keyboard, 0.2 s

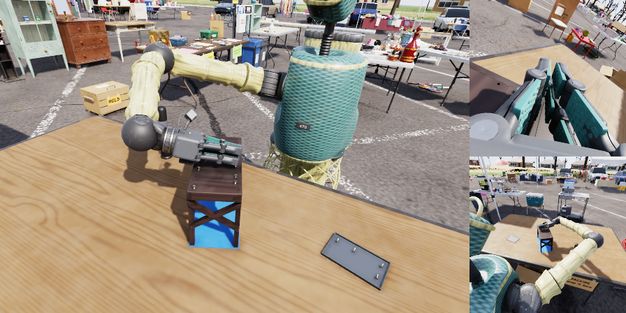R 12 338 556, 97 23 4, 8 -17 -98, 6. Base. Camera 564, 3 53 85, 100 -5 0

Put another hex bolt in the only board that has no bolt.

> f1 x5
